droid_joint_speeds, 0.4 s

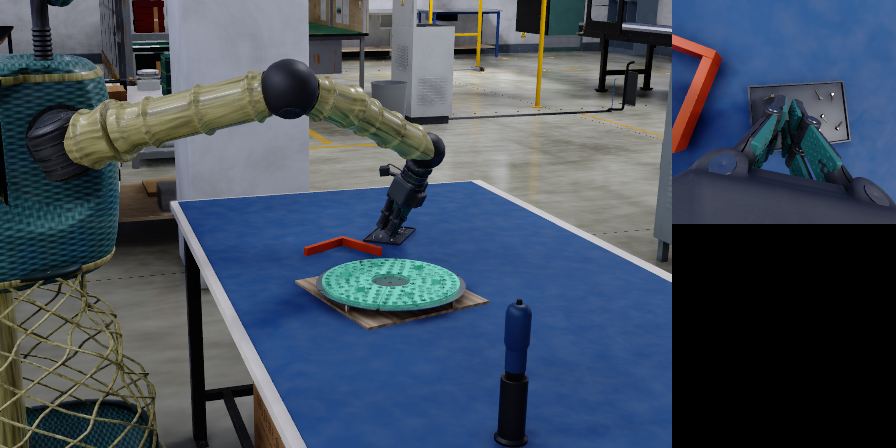R joints 112 36 46 79 -34 -68 79, 829 -219 38, -23 42 -88, 88 48 0, 6. Torso joints 499. Base. Camera -30 -2163 646, 33 90 -27, 94 -35 0

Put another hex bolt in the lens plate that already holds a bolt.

[0.01, 0.00, 0.00, 0.00, 0.01, 0.00, 0.00, 0.94, 0.000, 0.000, 0.000, 0.000]
